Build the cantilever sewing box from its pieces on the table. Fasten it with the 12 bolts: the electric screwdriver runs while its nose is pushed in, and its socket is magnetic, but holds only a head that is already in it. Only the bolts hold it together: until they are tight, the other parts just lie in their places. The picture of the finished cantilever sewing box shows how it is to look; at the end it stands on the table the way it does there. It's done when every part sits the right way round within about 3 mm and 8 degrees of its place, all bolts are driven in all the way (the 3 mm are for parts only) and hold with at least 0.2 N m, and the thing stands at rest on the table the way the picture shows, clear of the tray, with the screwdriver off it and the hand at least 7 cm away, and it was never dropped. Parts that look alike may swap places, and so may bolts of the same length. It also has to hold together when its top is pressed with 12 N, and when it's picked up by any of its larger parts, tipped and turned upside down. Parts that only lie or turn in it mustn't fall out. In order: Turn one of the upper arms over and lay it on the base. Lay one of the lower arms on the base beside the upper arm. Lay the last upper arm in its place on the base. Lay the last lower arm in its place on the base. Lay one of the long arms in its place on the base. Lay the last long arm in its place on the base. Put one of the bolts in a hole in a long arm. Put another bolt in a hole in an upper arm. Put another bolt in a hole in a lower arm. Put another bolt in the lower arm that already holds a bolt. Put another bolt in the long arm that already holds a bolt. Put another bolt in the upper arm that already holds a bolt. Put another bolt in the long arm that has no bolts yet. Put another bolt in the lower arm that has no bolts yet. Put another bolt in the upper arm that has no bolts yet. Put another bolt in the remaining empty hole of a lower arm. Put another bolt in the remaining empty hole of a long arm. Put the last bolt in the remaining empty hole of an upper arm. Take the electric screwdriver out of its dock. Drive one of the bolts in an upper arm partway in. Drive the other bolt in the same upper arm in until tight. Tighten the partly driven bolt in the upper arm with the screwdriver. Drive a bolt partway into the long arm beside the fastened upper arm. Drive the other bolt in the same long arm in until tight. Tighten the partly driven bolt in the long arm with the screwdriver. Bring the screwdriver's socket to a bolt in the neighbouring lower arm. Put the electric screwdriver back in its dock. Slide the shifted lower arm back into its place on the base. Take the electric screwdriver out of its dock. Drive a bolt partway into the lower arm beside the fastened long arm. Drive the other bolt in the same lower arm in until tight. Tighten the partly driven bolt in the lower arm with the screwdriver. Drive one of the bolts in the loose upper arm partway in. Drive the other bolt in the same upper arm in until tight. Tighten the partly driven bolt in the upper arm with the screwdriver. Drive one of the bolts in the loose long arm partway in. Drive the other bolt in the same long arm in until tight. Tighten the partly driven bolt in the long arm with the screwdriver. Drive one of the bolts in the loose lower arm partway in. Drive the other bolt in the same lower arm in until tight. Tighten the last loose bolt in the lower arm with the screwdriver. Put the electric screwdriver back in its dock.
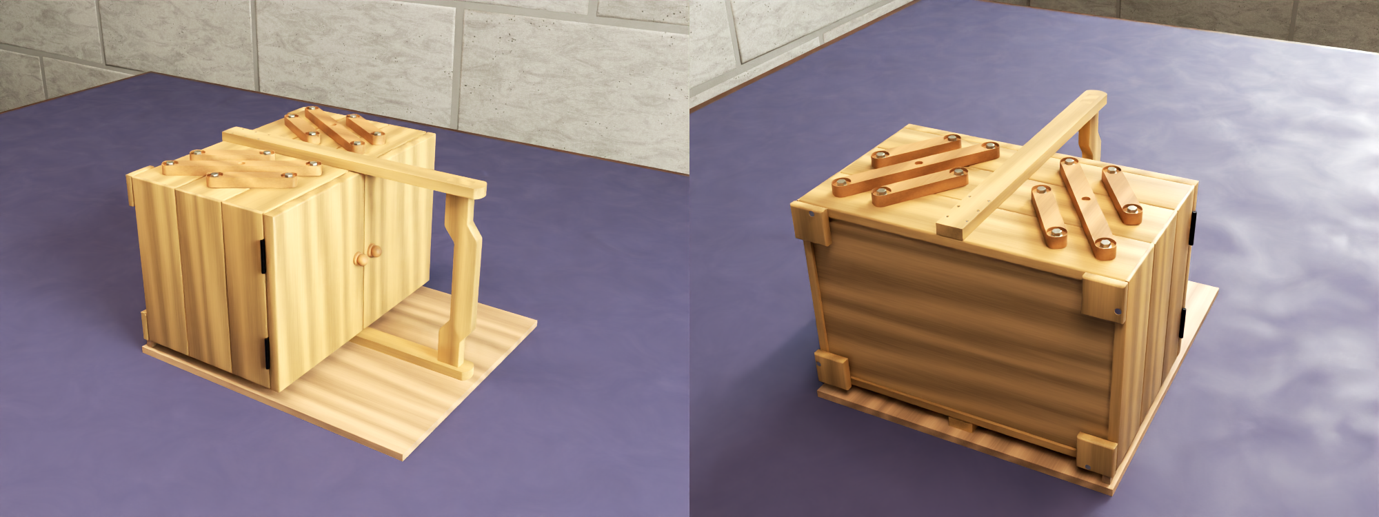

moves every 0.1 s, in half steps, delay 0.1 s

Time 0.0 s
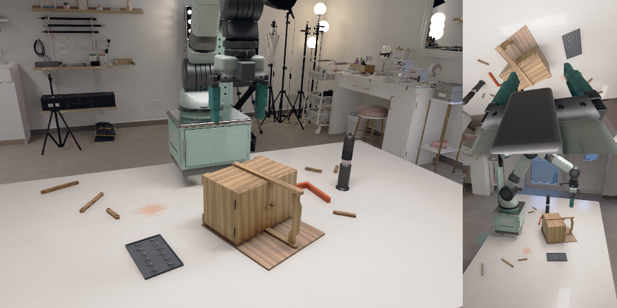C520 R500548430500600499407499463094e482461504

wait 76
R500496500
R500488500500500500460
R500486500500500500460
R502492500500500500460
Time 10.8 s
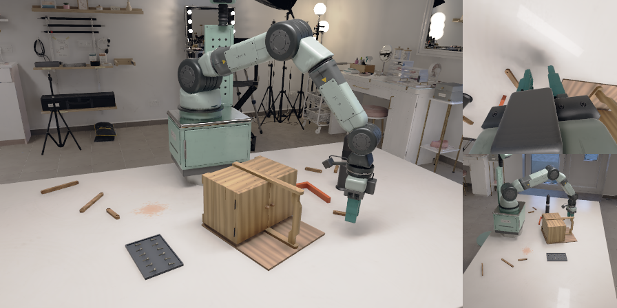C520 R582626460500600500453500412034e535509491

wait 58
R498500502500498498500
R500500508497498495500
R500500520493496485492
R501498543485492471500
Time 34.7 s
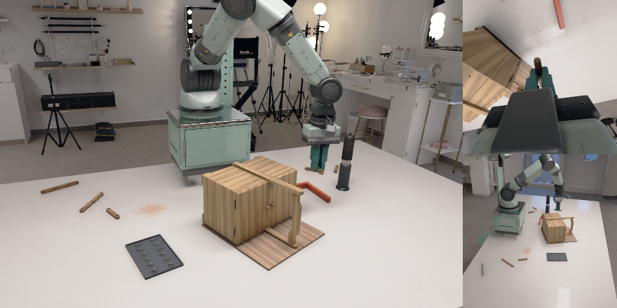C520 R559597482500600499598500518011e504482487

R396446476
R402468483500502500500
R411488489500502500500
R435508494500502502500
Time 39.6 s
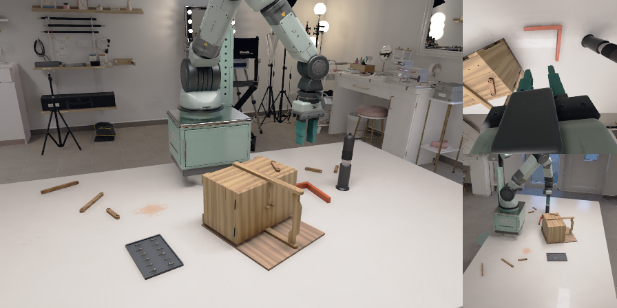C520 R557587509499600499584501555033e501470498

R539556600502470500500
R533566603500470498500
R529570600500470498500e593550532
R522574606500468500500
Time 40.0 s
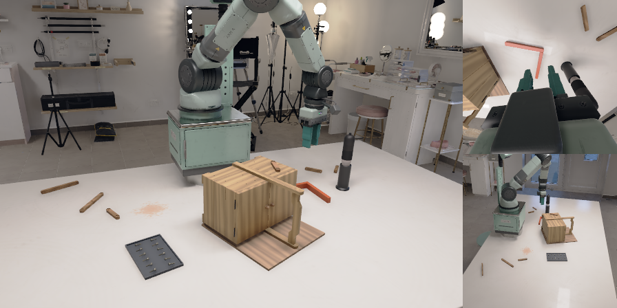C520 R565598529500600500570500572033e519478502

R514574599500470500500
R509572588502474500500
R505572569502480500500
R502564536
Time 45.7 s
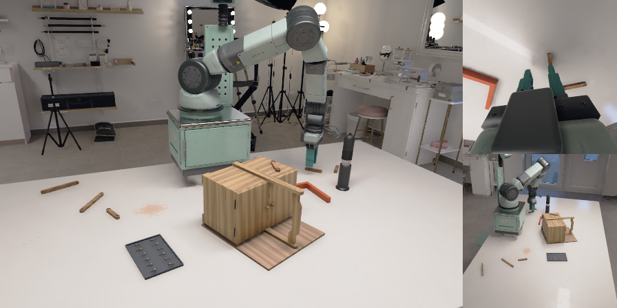C520 R577627561500600500546500589033e548502520

R512538508
R503530503
R500516500
hold
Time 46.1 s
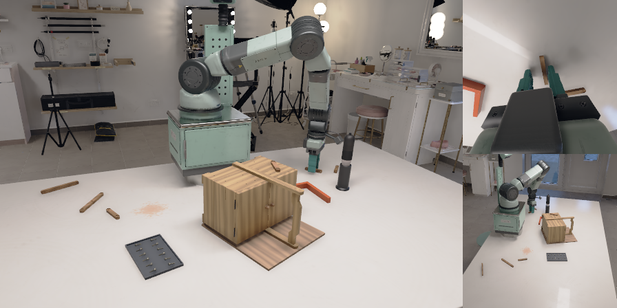C520 R579634562500600500546500589033e552509522

hold
R500500500
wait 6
R498498498
R497496495
R495494489
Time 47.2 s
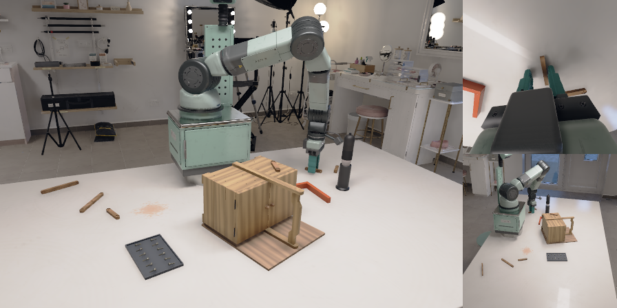C520 R579634562500600500546500589033e552509522

R493492487
R493492487
R493492489
R496494491
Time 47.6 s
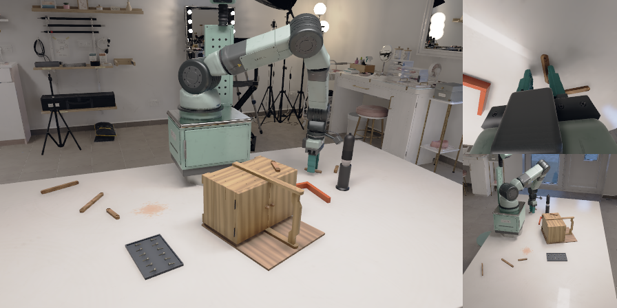C520 R578633559500600500546500589033e551507521

R499496496
R503500505
R507504511
R505510511
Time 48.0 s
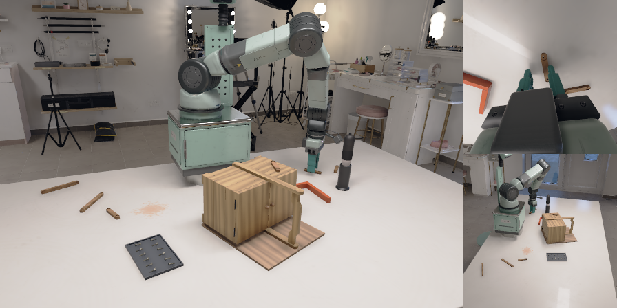C520 R578632559500600500546500589033e550506520

R504514509
R504514509
R504512507
hold
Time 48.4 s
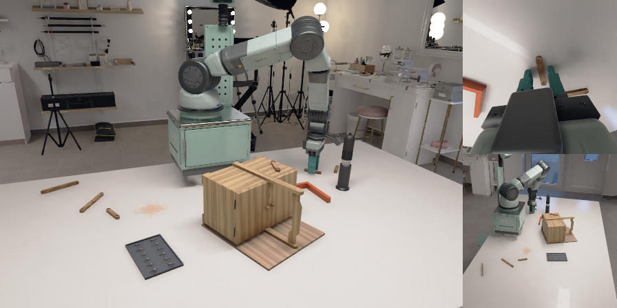C520 R579635561500600500546500589033e552509522

hold
R500500500
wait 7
R500500500500500500472
hold
hold
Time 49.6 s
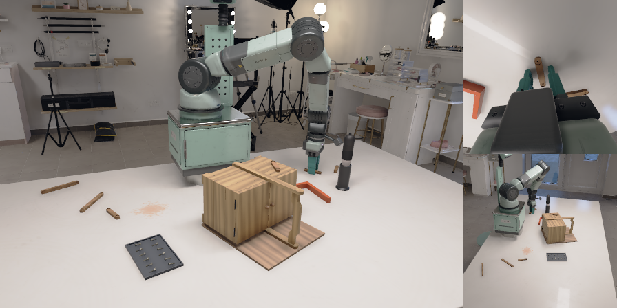C520 R579635562500600500546500589033e553510522

hold
hold
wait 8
R500498500
R500492500
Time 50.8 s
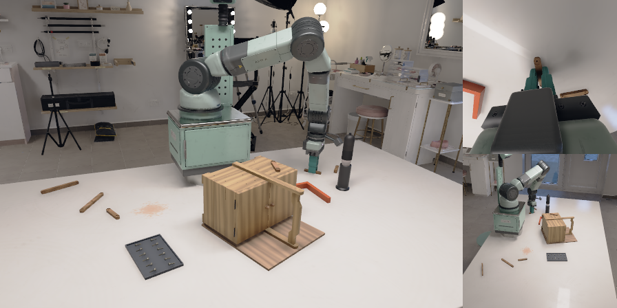C520 R579635562500600500546500589012e553510522

R500478500
R501454496500502500500
R498436480500504500500
R494424454500510500500
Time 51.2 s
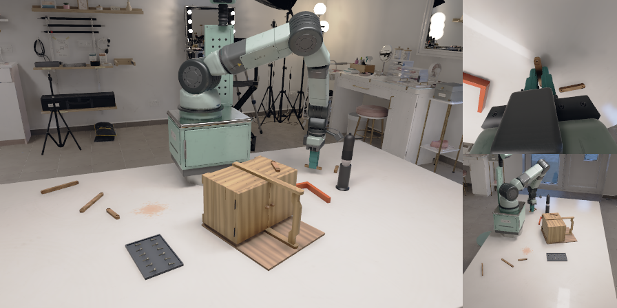C520 R579628561500600500546500589012e551506521

R487418425500516500500
R481418404500522502500
R472416392500526502500
R465416391500526500500
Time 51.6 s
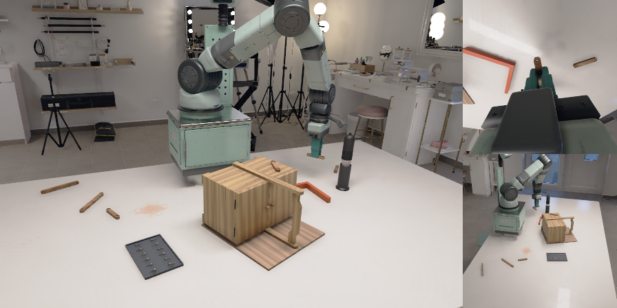C520 R575611544500600500558500582012e538492511

R460418396500526500500
R455422401500526502500
R450430407500526502500
R445444410500526500500e405460476
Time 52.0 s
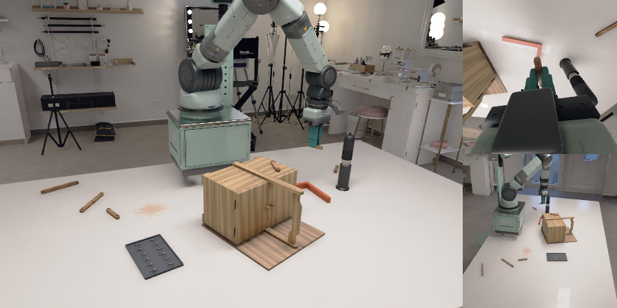C520 R566594522501600500573500569012e516478500

R440462415500526500500
R436480416500528500500
R434494425498526500500
R429500430498526502500
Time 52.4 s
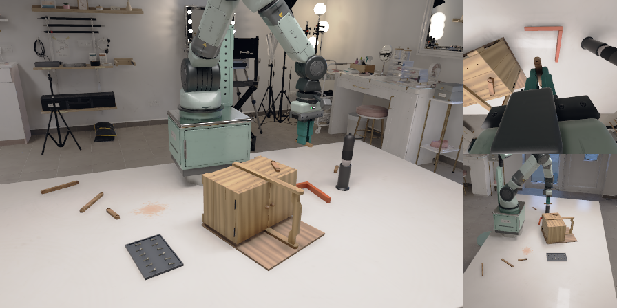C520 R553587504501600500585499553012e497470496

R424500433500526502500
R423500441500526500500
R420500444500526500500
R419500450500526500500
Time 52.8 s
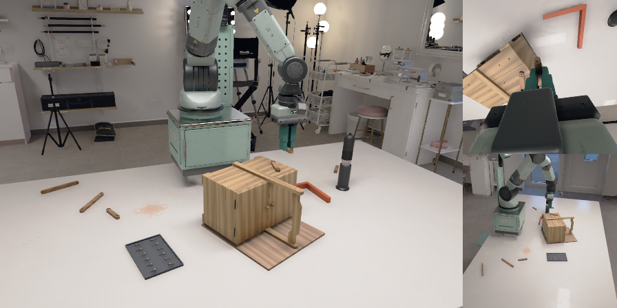C520 R537587491500600500593500536012e484467496

R417500457500526500500
R424500464498524500500
R437506473498520502500
R459518482500512500500
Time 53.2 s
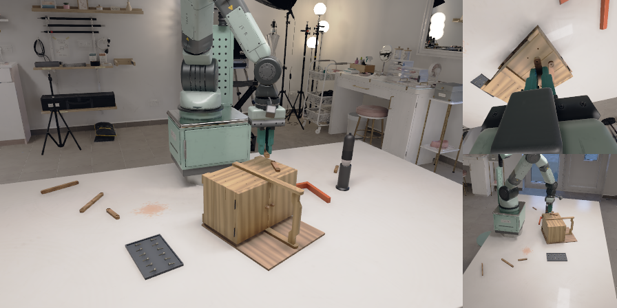C520 R520587482501600499598500518012e473464499

R478524493500506500500
R491524498
R500516500
hold
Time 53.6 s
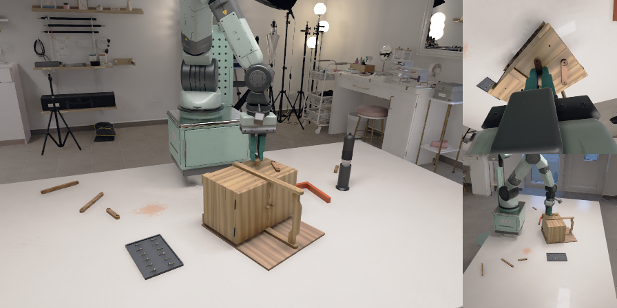C520 R516592480500600500599500514012e472465497

R500502500
hold
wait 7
R500504498
R500508498
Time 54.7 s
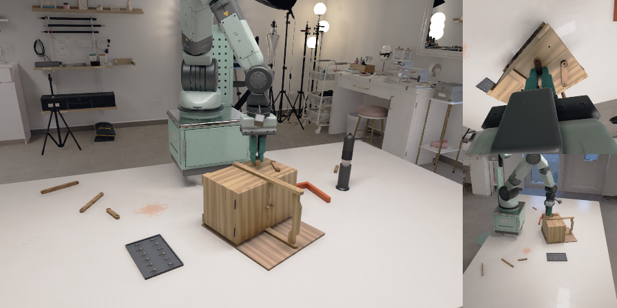C520 R516592480500600499599500514012e473465496

R500510498
R500510500
R500508500
R500506500
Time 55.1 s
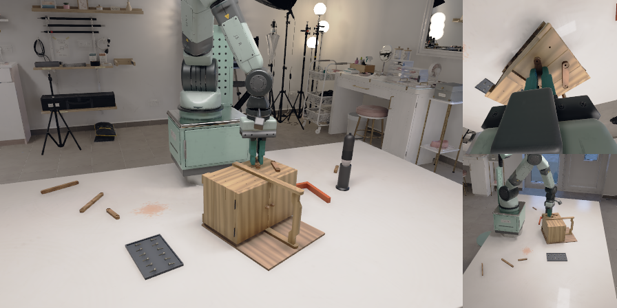C520 R516594480500600500599500514012e474466495

hold
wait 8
R500500500500500500514
R500500500500500500508
hold
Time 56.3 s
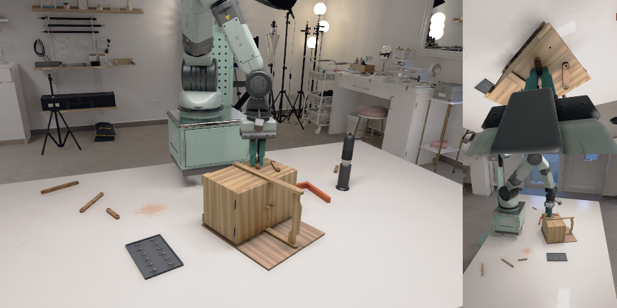C520 R516595480500600499599500514012e474467494

hold
hold
hold
R500496500
R500488500
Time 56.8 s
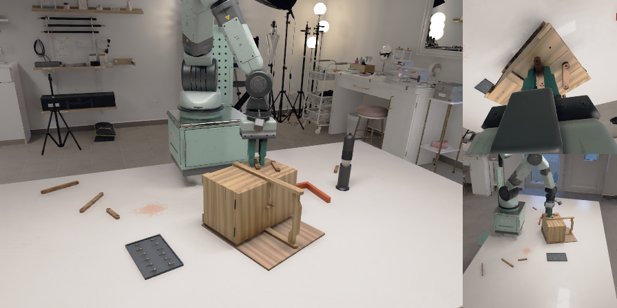C520 R516595480500600499599500514020e474467494

R500474500
R500460500
R511460502
R526474505500504500500
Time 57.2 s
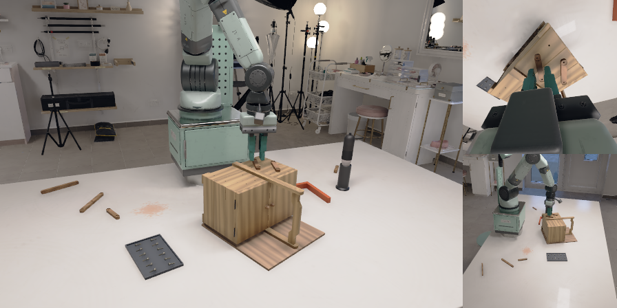C520 R516589480500600499599500514020e471464498

R545488510500506500500
R566498518502508500500
R581500525502510500514
R583502531500512500500
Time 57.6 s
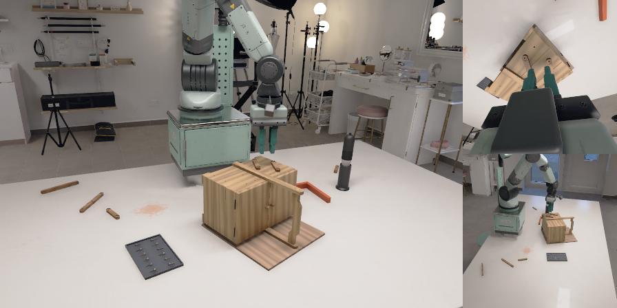C520 R525586482500600500600500510020e476464499

R580502535500512500500
R583500543500512500500
R580498548500512500500
R577498552500512500500
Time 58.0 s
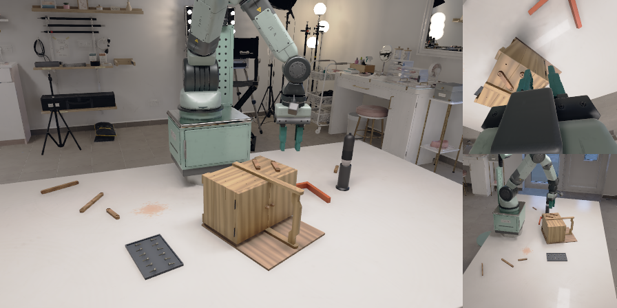C520 R543586490500600500600500501034e489466498

R579500560500512500500
R578500565500510500500
R575500567502510500500
R572498574502512500500
